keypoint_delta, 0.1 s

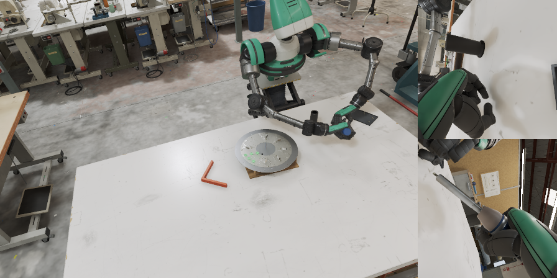R 566 985 1019, 65 58 -50, 76 -51 39, 0, tips 35 64 103, 20 37 69, 6 36 69, -9 32 64, -22 30 62. L 577 1059 1189, -9 85 -52, 99 1 -17, 1, tips 17 -35 106, 18 -59 108, 7 -43 73, -10 -40 64, -21 -39 58. Base. Camera 1064, -8 66 75, 99 13 0

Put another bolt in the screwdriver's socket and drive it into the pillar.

R475478486491498488492500488t499502499i501506487m500506487r498510491l500509487 L501489507527504510518503500t500501500i500500500m500500502r500500502l500500502
